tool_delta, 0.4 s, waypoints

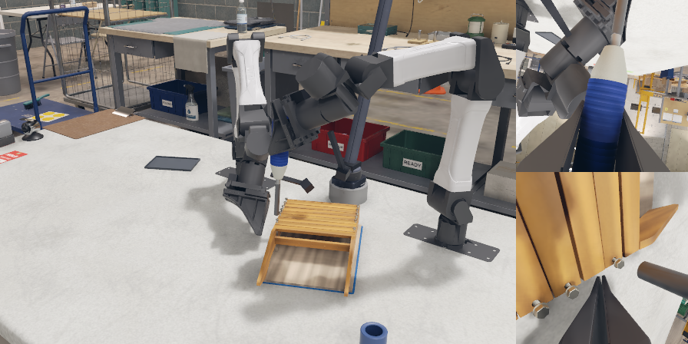R -6 576 1058, -22 77 -60, -10 -63 -77, 3. L 36 382 1045, -72 45 54, -60 -1 -80, 37. Camera 618, -1 38 92, 100 2 0

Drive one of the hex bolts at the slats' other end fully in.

R500501500500500500500 L502496504502501499490
